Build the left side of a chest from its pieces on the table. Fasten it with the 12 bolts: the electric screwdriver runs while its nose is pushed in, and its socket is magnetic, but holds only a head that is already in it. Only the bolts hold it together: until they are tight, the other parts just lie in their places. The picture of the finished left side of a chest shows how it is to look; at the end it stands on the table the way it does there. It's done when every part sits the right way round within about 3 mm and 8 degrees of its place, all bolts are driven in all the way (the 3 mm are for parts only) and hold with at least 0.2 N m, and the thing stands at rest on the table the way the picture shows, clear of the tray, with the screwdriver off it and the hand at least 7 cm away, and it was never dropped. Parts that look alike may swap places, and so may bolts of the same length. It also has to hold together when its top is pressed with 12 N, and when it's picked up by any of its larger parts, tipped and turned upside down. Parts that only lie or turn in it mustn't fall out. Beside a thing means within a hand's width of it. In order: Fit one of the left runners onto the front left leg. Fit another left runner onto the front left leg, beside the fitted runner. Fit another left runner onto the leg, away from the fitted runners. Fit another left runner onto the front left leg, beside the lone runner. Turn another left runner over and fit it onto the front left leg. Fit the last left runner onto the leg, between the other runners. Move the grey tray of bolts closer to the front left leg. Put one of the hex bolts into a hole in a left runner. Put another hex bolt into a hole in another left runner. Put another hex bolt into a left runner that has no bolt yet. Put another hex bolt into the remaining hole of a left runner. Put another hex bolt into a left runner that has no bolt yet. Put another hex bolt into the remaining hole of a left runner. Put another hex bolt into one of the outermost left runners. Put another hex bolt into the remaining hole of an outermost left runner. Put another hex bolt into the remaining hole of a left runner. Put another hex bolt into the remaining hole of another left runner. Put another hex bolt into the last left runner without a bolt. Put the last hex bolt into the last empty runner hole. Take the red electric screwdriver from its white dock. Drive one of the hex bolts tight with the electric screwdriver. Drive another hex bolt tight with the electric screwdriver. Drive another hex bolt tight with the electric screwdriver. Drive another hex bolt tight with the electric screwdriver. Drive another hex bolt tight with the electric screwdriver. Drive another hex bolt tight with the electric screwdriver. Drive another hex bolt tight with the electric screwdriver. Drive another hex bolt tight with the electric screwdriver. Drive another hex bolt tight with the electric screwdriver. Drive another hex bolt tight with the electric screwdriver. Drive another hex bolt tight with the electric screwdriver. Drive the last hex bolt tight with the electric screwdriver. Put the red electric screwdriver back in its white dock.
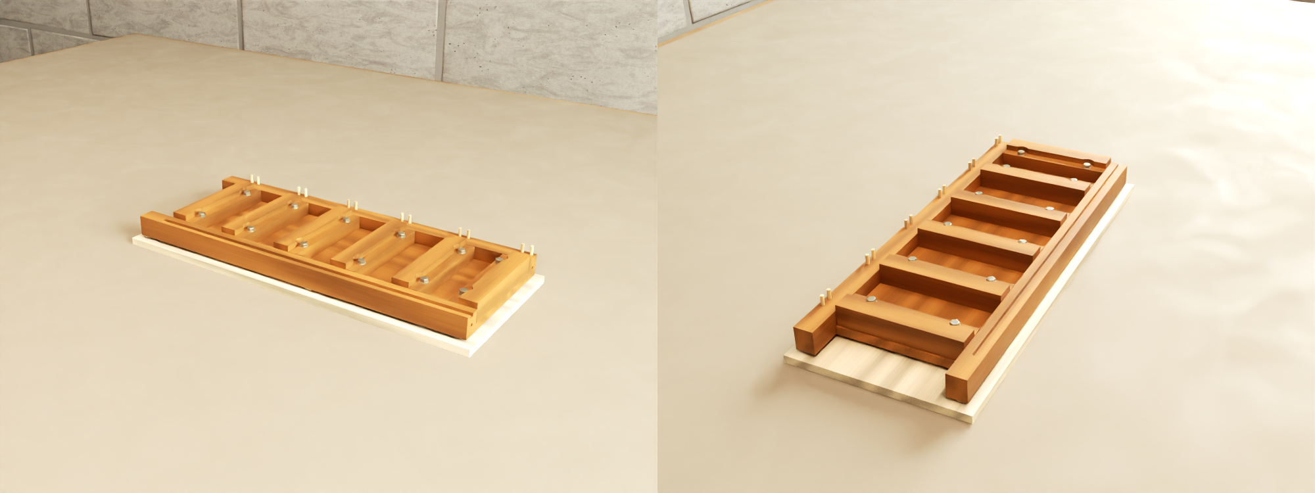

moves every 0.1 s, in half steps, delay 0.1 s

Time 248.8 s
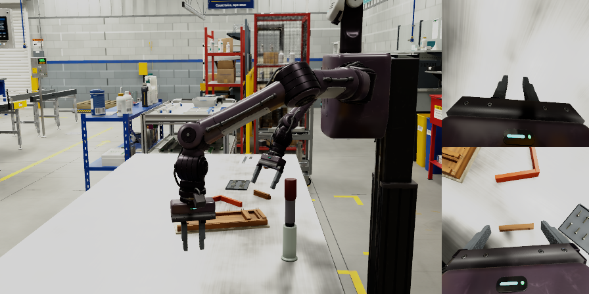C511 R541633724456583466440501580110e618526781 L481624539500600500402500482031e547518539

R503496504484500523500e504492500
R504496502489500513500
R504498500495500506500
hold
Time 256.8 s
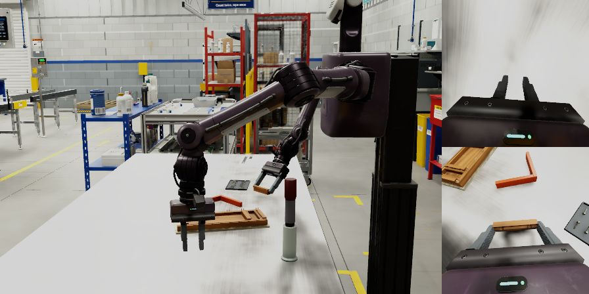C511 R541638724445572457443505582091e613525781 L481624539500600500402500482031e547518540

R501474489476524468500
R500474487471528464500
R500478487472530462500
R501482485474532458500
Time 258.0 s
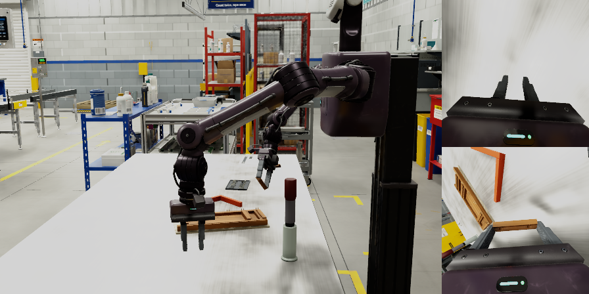C511 R540628715476578442535562570091e608524781 L481624539500600500402500482031e547518539

R500508487487534454500 Le493500505
R500512487488534452500e456516494
R501516485488532452500 Le493498505
R504522487491532451500e460528491
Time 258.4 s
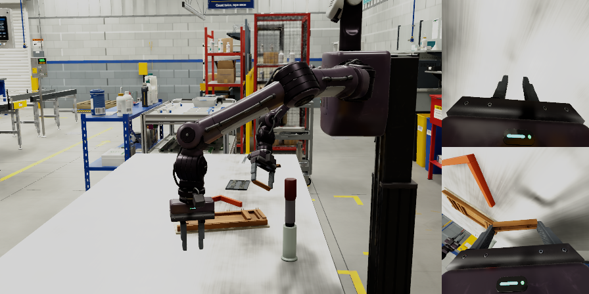C511 R540630711490577437575547546091e599526781 L481624539500600500402500482031e547519539

R497520488493532454500 Le492496507
R503528488493530454500e460530487
R499526488493524463500
R504532491497518470500
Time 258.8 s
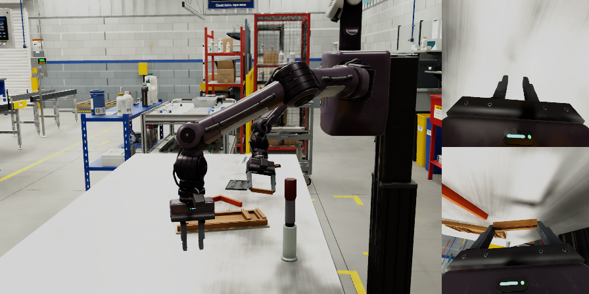C511 R539635708502574432596518522091e590531778 L481624539500600500402500482031e547518539

R501524494499512479500
R504524497499508488500
R503518499500504496500
R502510501499502497519
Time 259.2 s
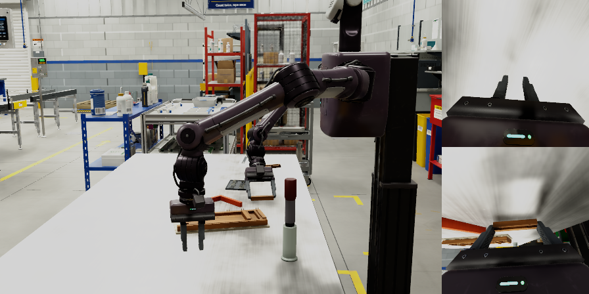C511 R540641707508571430599502513091e585536776 L481624539500600500402500482031e547518539

R502504501
hold
hold
hold
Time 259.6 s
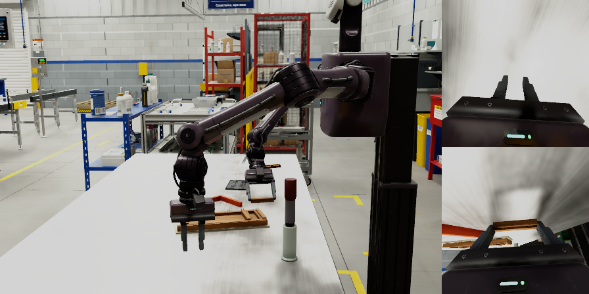C511 R540643707508571430599500511093e584537776 L481624539500600500402500482031e547518539

hold
hold
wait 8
R503496499
R503492499
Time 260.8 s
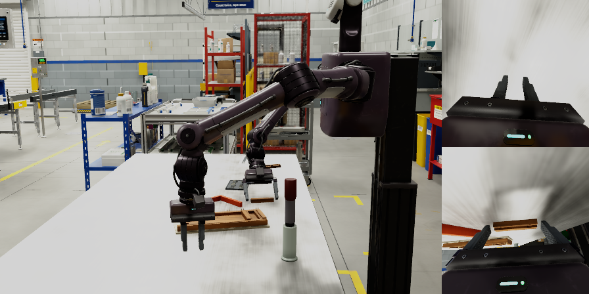C511 R540643707508571430599500511110e584537776 L481624539500600500402500482031e547518539

R502484501
R502478501501498503500
R502476501504494506500
R500478500506490510500
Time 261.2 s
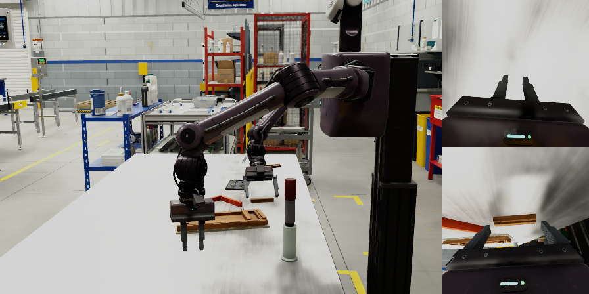C511 R540639707508571430599501512110e585535777 L481624539500600500402500482031e547518539

R503482499508482515500
R503484499512476521500
R502490501518468527500
R502496501520460532460
